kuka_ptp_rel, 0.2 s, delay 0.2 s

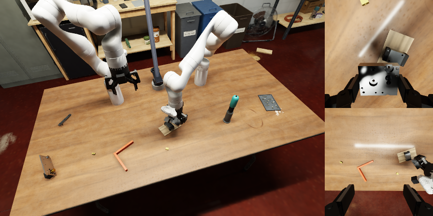R joints -42 23 -86 84 23 94 138, 399 -229 392, 0 0 -100, 0 100 0, 85. L joints 18 46 -40 87 31 63 165, 429 9 112, -6 6 -100, -78 -62 1, 65. Camera 1001 -186 923, -64 13 -76, 26 96 -5

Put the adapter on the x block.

L: PTP_REL {A1 -1.80, A2 1.54, A3 -5.32, A4 2.33, A5 5.48, A6 -0.97, A7 -0.12}
L: GRIP(55.6)
